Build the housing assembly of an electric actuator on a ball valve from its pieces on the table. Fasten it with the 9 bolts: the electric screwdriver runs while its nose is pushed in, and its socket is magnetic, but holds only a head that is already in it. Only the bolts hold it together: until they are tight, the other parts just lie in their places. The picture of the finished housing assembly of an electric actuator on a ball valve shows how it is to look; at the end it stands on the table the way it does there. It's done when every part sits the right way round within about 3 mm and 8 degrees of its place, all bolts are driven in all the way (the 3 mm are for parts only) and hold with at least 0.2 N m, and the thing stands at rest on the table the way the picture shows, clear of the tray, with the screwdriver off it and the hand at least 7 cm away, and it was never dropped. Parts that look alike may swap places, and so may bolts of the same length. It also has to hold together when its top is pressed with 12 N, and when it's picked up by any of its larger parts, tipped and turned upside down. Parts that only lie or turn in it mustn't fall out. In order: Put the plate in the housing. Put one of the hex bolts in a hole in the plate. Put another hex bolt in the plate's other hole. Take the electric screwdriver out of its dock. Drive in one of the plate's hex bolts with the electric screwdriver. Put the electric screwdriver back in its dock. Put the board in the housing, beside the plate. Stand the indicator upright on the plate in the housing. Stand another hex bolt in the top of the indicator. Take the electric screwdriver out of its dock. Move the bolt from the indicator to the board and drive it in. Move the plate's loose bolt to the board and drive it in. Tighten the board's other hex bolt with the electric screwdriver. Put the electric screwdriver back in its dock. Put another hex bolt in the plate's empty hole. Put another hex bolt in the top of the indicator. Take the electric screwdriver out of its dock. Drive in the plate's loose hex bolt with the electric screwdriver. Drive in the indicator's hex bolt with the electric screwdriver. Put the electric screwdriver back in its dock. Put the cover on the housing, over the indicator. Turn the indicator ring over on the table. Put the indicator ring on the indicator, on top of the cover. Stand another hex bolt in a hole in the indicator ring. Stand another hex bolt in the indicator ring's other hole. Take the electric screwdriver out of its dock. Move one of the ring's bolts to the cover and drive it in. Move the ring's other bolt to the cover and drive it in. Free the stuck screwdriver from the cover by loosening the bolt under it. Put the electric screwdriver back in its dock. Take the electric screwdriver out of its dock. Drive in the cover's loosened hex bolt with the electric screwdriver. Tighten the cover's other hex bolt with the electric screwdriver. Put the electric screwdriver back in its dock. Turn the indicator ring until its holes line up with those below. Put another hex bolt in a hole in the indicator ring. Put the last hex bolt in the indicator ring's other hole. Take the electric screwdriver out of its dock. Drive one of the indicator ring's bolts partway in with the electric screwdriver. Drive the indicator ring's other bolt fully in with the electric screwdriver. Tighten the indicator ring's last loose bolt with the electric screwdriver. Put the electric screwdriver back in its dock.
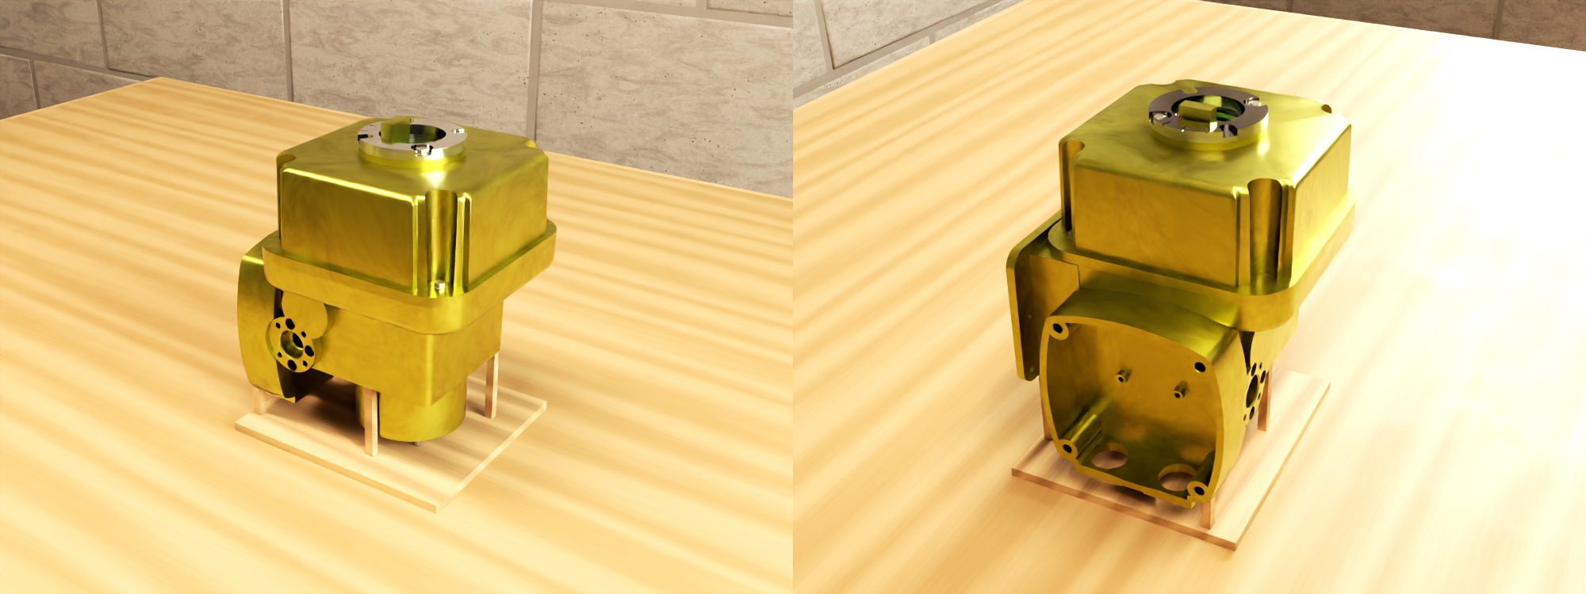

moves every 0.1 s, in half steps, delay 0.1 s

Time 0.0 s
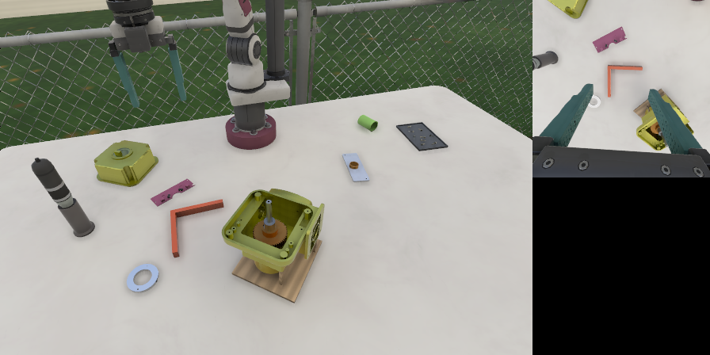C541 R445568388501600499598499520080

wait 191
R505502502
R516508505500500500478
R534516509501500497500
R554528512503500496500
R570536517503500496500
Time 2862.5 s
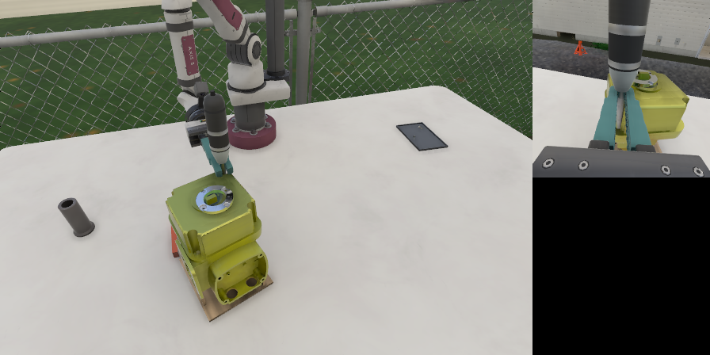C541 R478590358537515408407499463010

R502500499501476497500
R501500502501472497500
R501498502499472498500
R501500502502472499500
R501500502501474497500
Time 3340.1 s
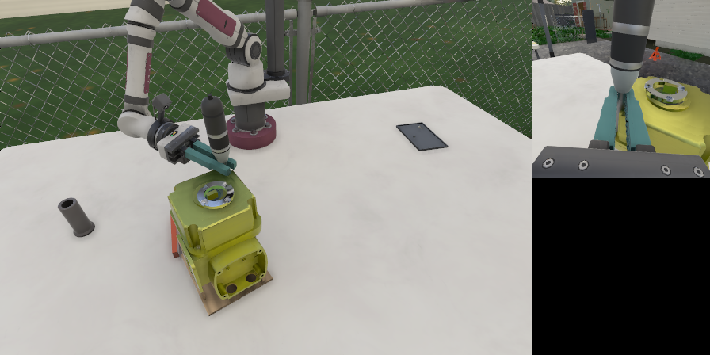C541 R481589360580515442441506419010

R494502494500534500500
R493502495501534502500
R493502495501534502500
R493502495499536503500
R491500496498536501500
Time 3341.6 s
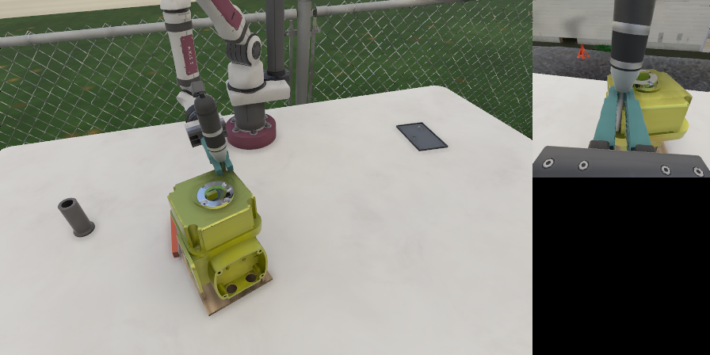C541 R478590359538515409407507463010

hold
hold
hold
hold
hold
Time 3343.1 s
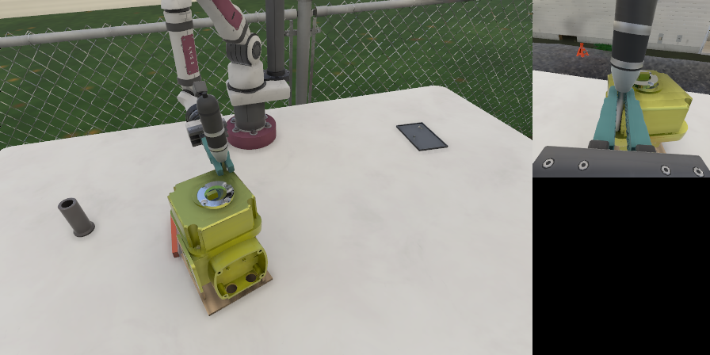C541 R478590359537515408407504463010

R501500497498500505514
R501500497498500505504
R501500497499500503497
R500500500
R500500500
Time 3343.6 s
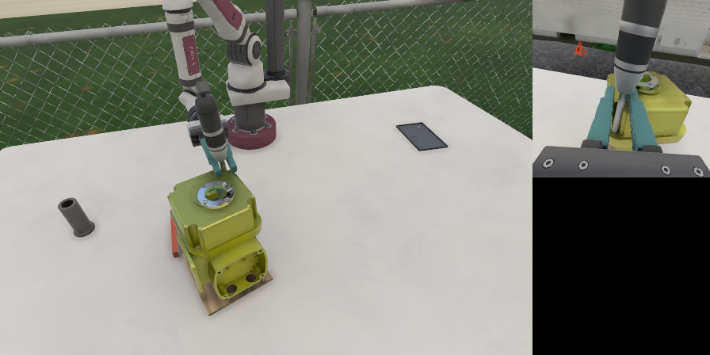C541 R478590359536515408407500463021

R503500501500488500497
R505500502501474497500
R505500502501466497500
R505500504502464499496
R504498507502462499500
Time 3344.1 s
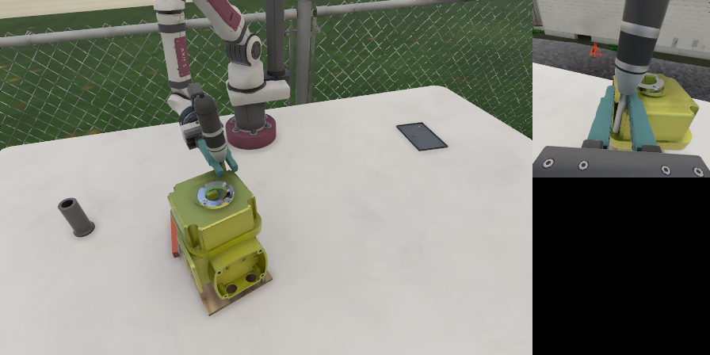C541 R480590359553515416415501447014

R504498507502462499500
R503500505501464497500
R503500505501466497500
R503500505502464499500
R505500504502464499500
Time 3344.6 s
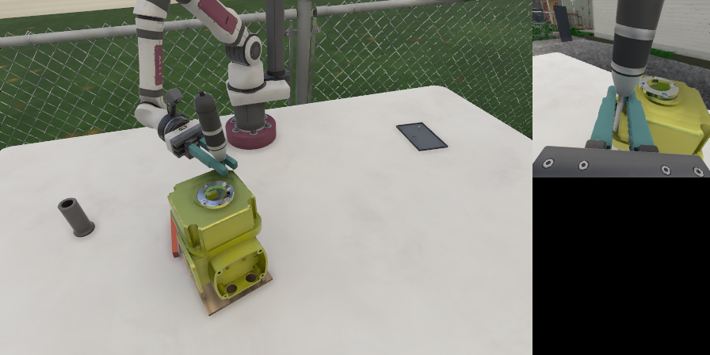C541 R481589360578515439438503422014

R505500504502466499500
R503500505500466500500
R503500505500464500500
R503502505500464500500
R501502506502466499500
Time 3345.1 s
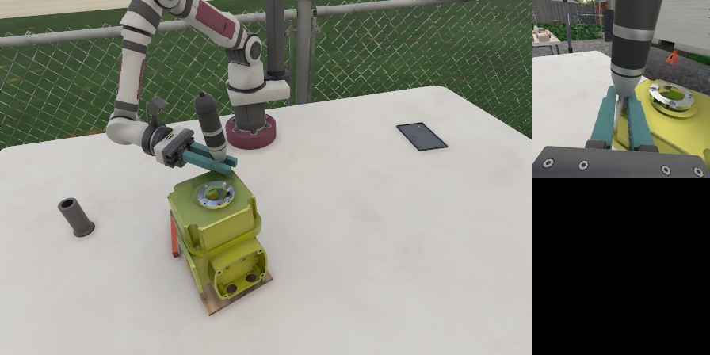C541 R482589362593515468467504406014

R501500506502468499500
R501500502500478500500
R500500500
hold
R500500500500500500497
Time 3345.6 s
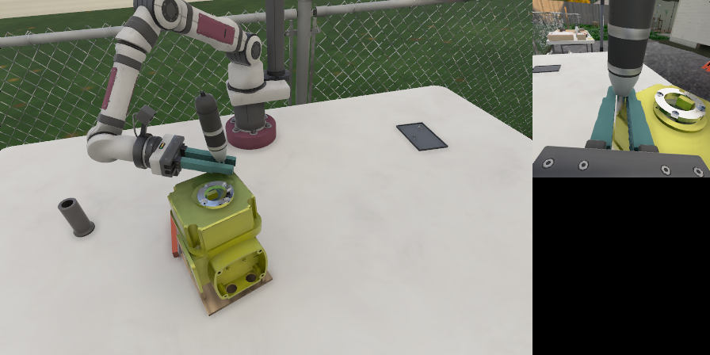C541 R482589363598515486486505401014

hold
hold
R500500500500500500497
hold
hold
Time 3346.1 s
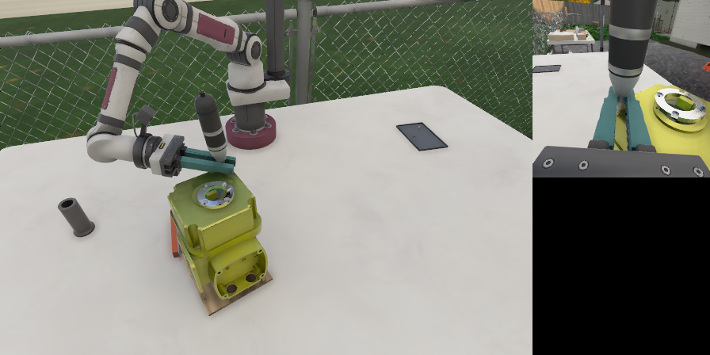C541 R482589363598515487486505401010

hold
hold
hold
hold
hold
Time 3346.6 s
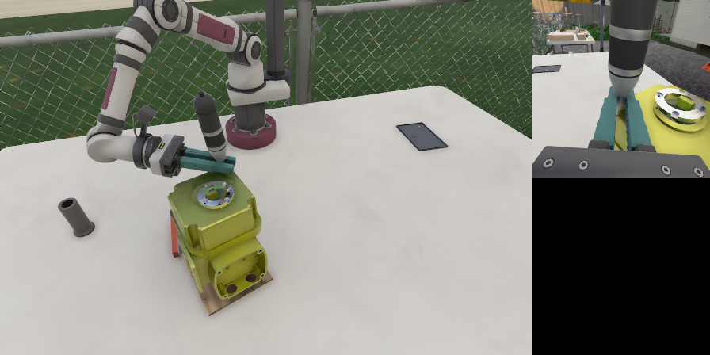C541 R482589363598515487486505401010

R500500500
hold
hold
hold
hold
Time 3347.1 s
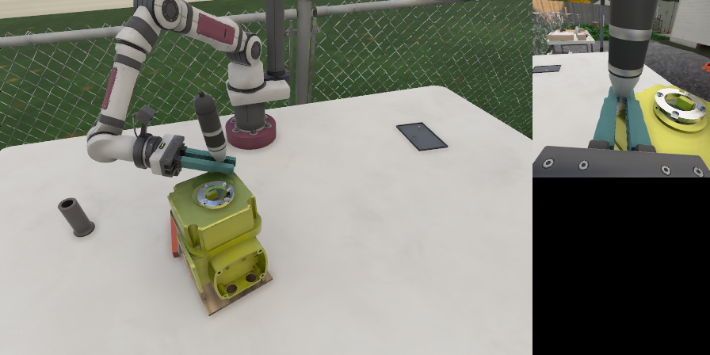C541 R482589363598515487486505401010

hold
hold
hold
hold
R500500500
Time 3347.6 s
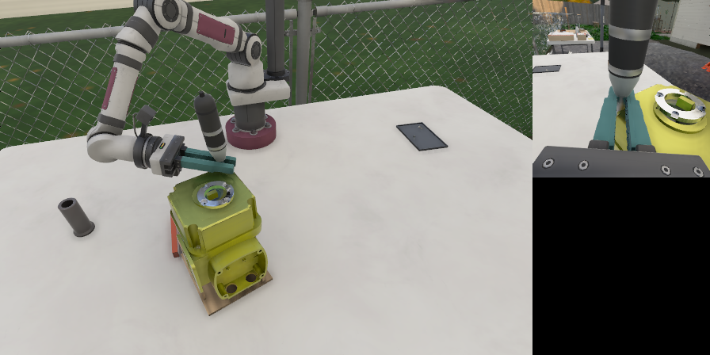C541 R482589363598515487486505401010

hold
R502498499
hold
hold
R502500499502500499500
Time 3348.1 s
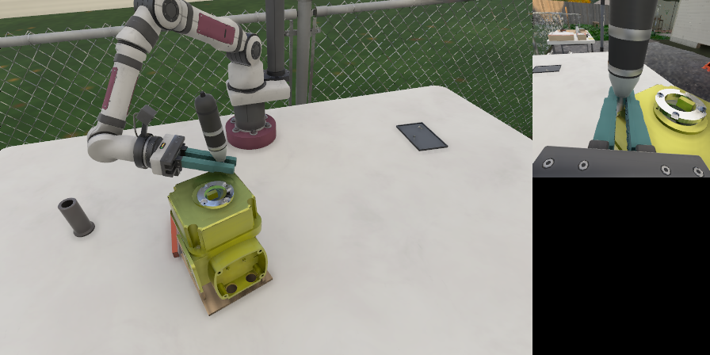C541 R482589363598516487486505401010

hold
hold
R500500500
hold
hold
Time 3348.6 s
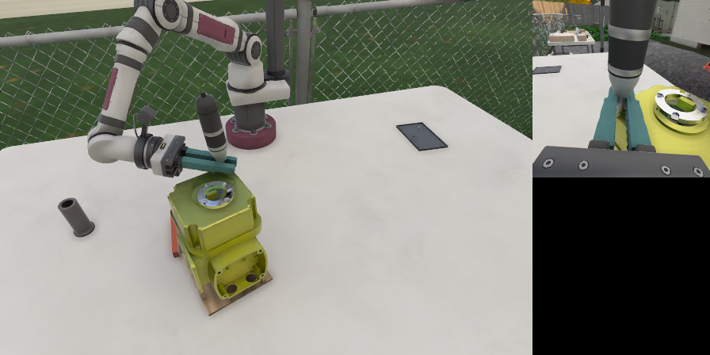C541 R482589362598515487486506401010

hold
hold
hold
hold
hold
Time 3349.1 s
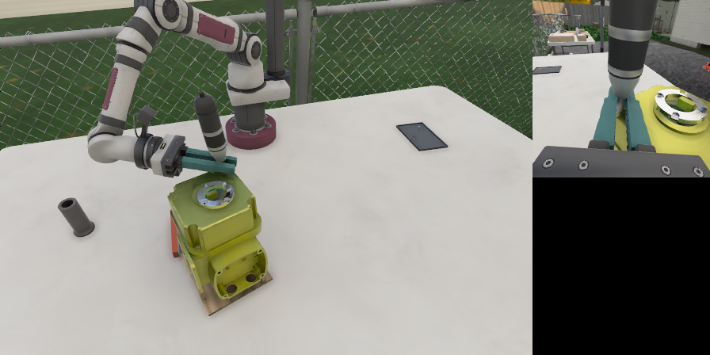C541 R482589363598515487486506401010

R500500500500500500495
hold
R500500500500504500500
R498502496500516500500
R497502495500528500500
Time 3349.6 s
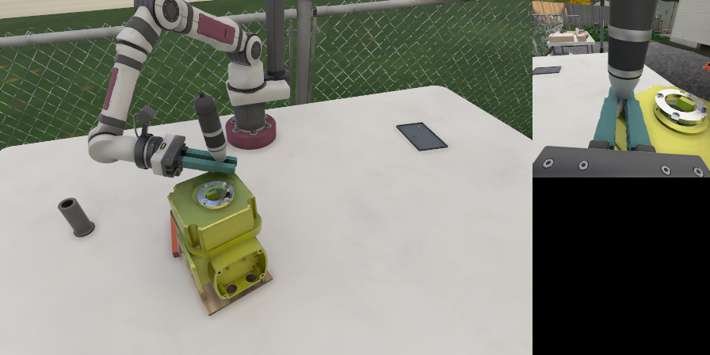C541 R482589362598515484483506402010

R496502493500532500500
R494500494500534500500
R494500494498536501500
R493500495499536503500
R494500497501534502500
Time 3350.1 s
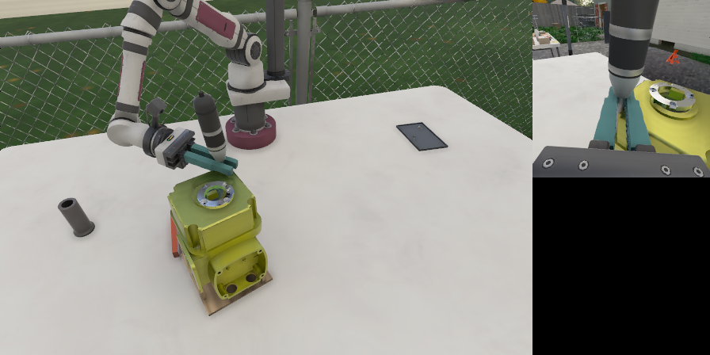C541 R482589361588514455454506412010

R494500497500534500500
R493500495500534500500
R493500495500536500500
R493500495500536500500
R491500496500534500500
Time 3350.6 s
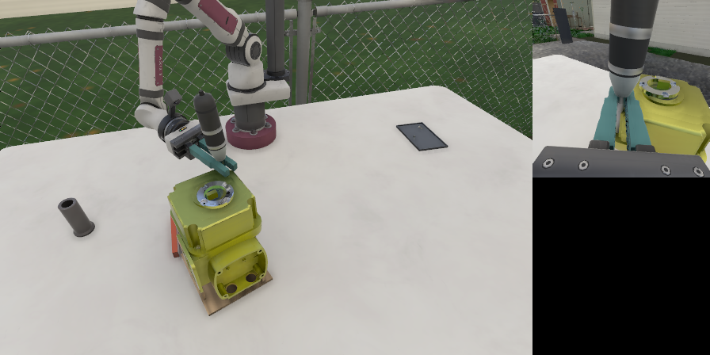C541 R480590359569514429428506431010

R491498496501534502500
R489498497501534502500
R490498499500534500500
R490500499500532500500
R493500499500520500500
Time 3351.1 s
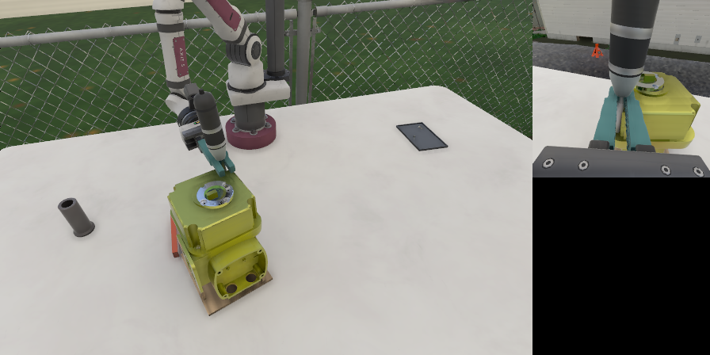C541 R479590359543515411410506458010

R495500498500508500500
hold
hold
hold
hold
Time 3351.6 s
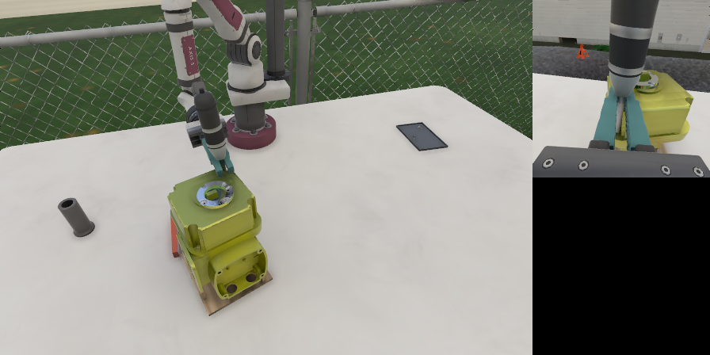C541 R478590358537515408407507463010

hold
hold
hold
hold
hold
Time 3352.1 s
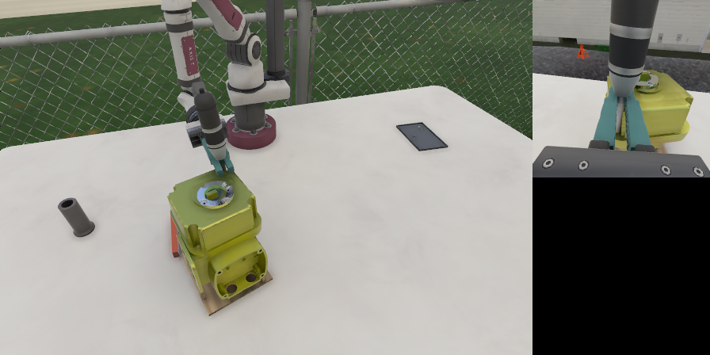C541 R478590358537515408407507463010

hold
hold
hold
hold
hold
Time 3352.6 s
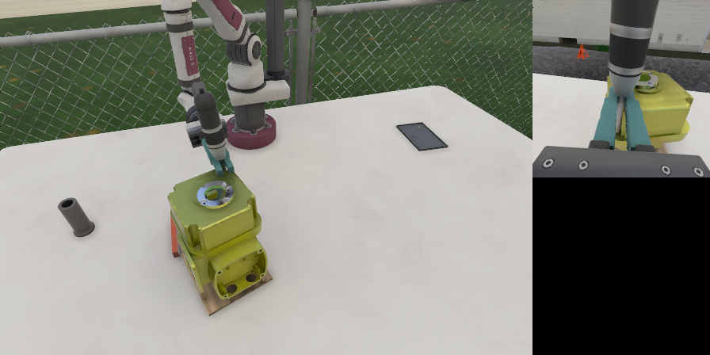C541 R478590358537515408407507463010

hold
hold
hold
hold
hold
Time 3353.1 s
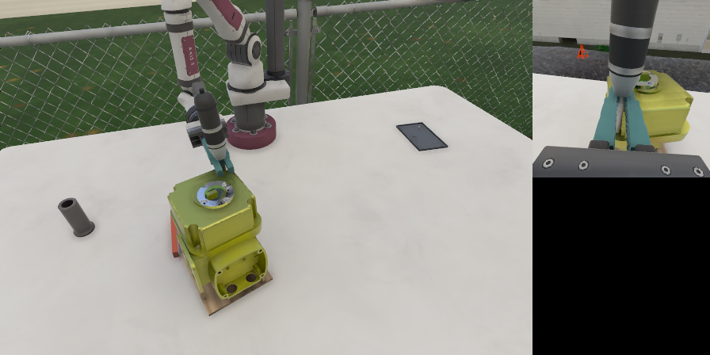C541 R478590358537515408407507463010

hold
hold
hold
hold
hold
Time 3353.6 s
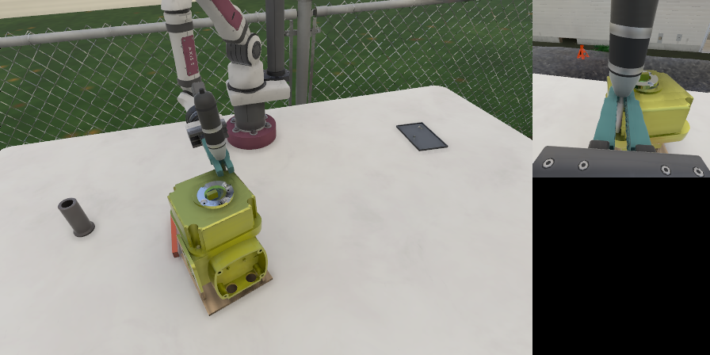C541 R478590358537515408407507463010

hold
hold
hold
hold
hold
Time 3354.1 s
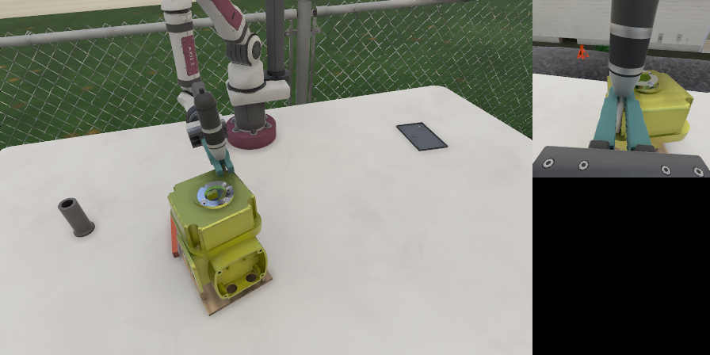C541 R478590358537515408407507463010

hold
hold
hold
hold
hold
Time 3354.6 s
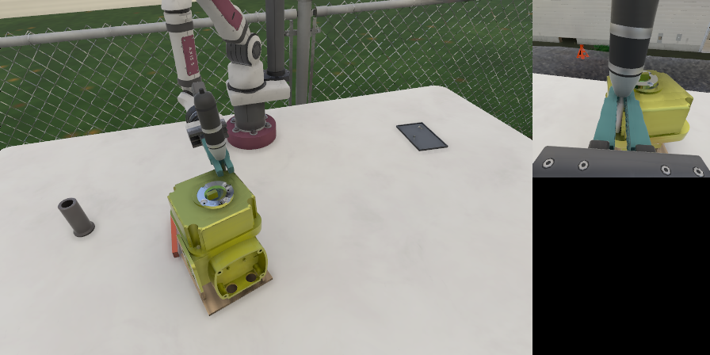C541 R478590358537515408407507463010

hold
hold
hold
hold
hold
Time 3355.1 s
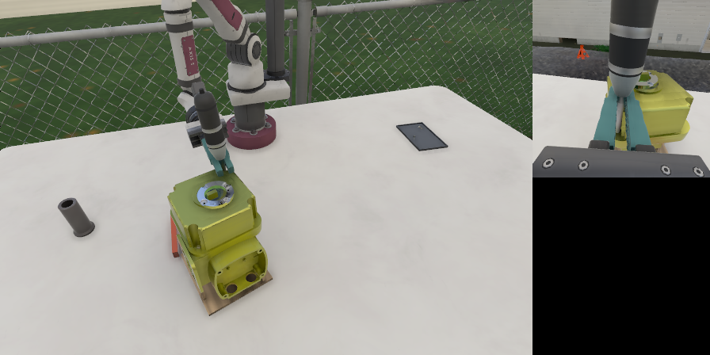C541 R478590358537515408407507463010

hold
hold
hold
hold
hold
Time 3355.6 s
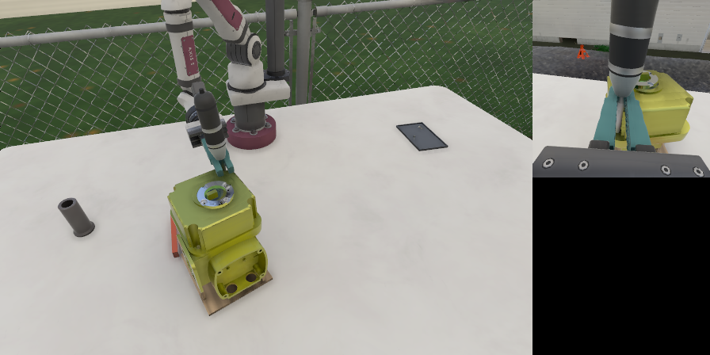C541 R478590358537515408407507463009

hold
hold
hold
hold
hold
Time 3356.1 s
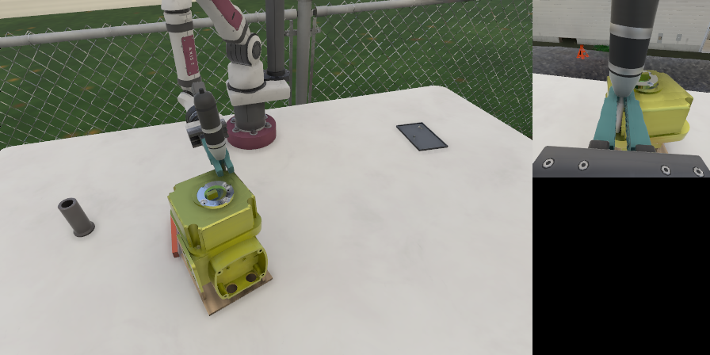C541 R478590358537515408407507463010

hold
hold
hold
hold
hold
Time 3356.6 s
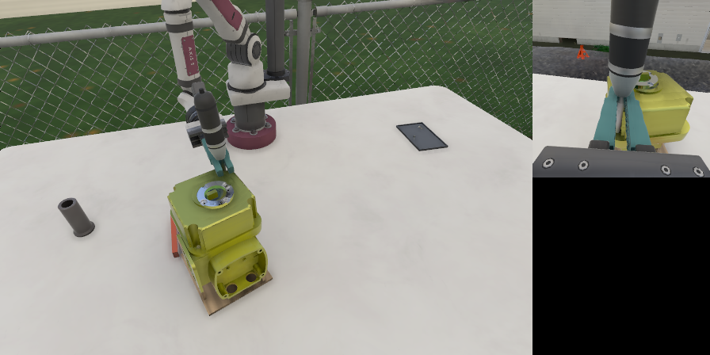C541 R478590358537515408407507464010

R497500499501500502506
hold
R497500499499500503500
R499500498497500504500
R501500497498500505500
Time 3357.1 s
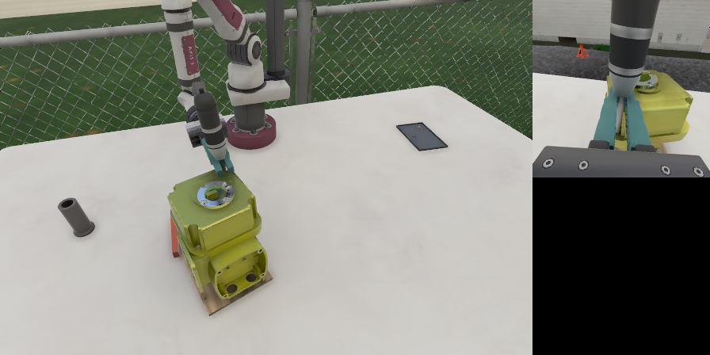C541 R478590358537515408407506463010

R502500495498500505506
R502500495
R504500495497500504500
R504500495
R504500495498500505500
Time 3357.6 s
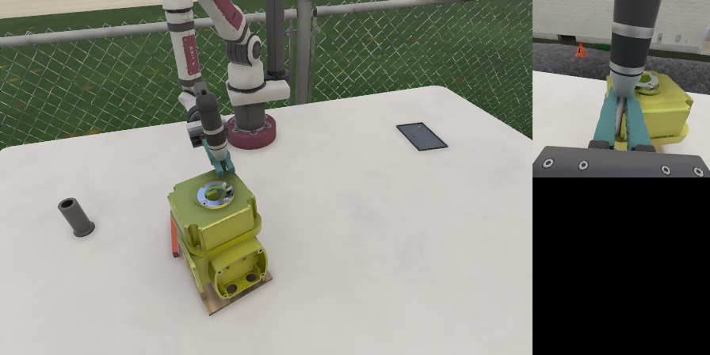C541 R479590358536515408407503464010

R503500494497498504500
hold
R503500496
hold
hold
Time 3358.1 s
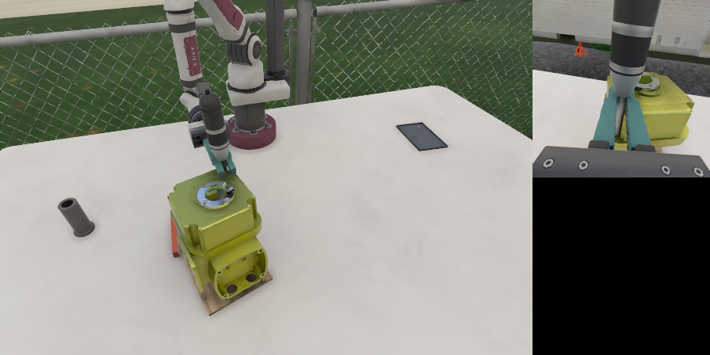C541 R479590358536515408407501463010

hold
hold
hold
hold
hold
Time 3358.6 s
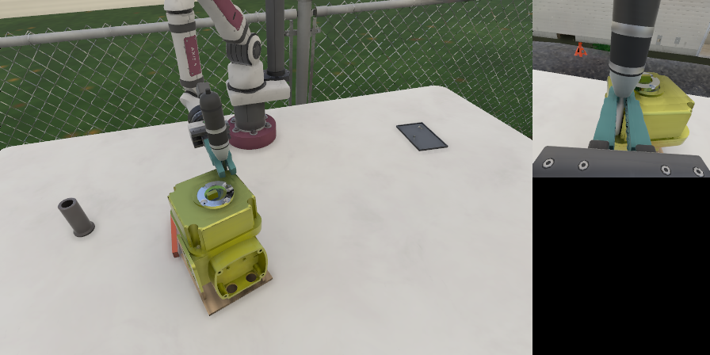C541 R479590358536515408407501463010

hold
hold
hold
hold
hold
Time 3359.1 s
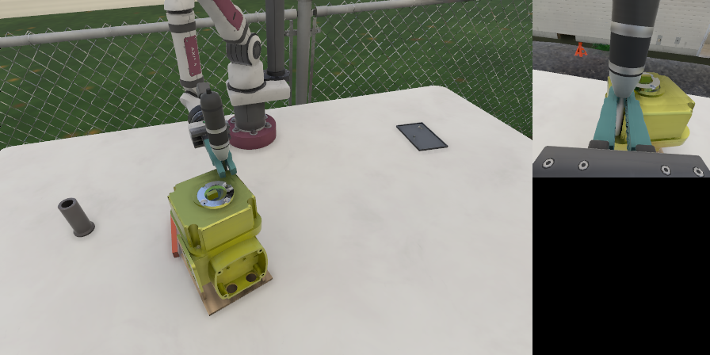C541 R479590357536515408407501464010

hold
hold
hold
hold
hold
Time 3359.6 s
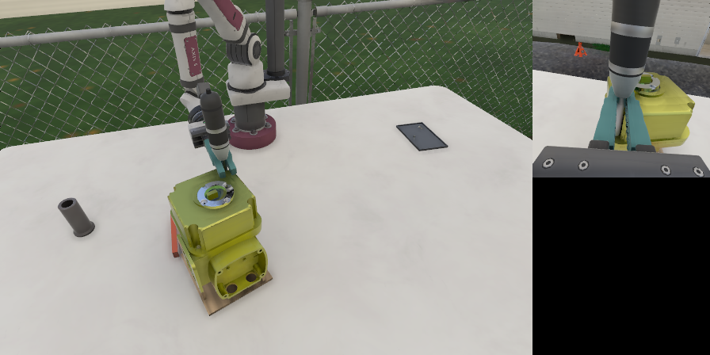C541 R479590357536515408407501463010

hold
hold
hold
hold
hold
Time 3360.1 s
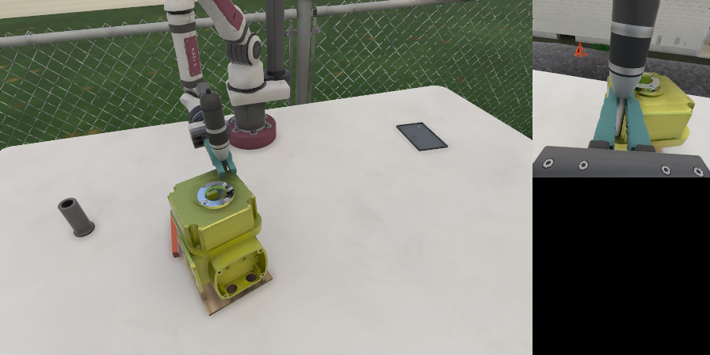C541 R479590357537515408407501463010

hold
hold
hold
hold
hold
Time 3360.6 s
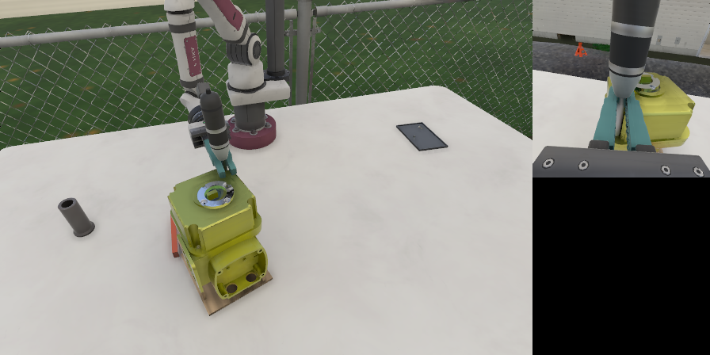C541 R479590357537515408407501463010

hold
hold
hold
hold
hold
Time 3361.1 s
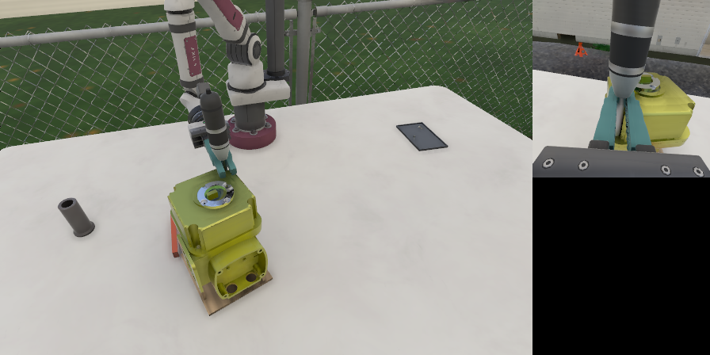C541 R479590357537515408407501463010

hold
hold
hold
hold
hold
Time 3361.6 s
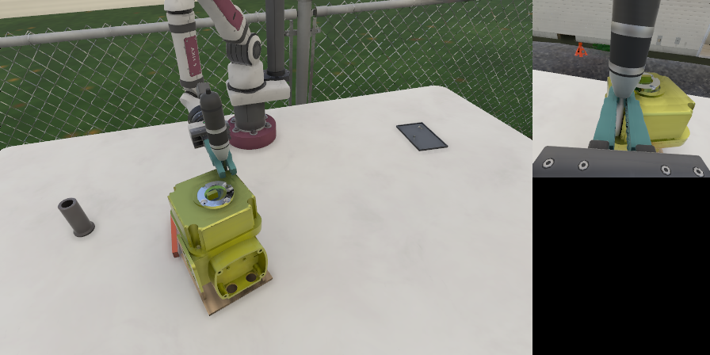C541 R479590357537515408407501463010

hold
hold
hold
hold
hold
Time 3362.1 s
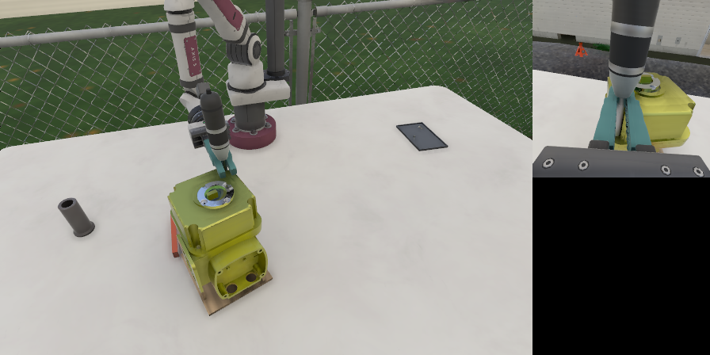C541 R479590357537515408407501463010

hold
hold
hold
hold
hold
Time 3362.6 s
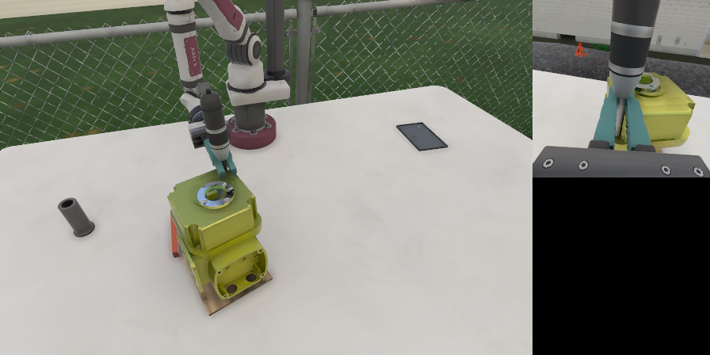C541 R479590357537515408407501463010

hold
hold
R500500500499500503490
hold
hold
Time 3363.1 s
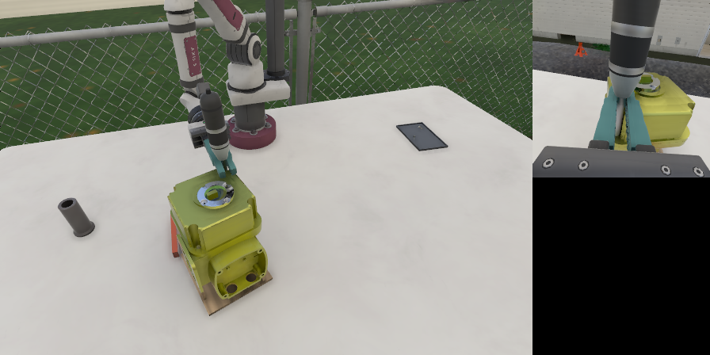C541 R479590357536515408407501463010

R498500501500500500500
hold
R497500499501500502500
R497500499
R496498502
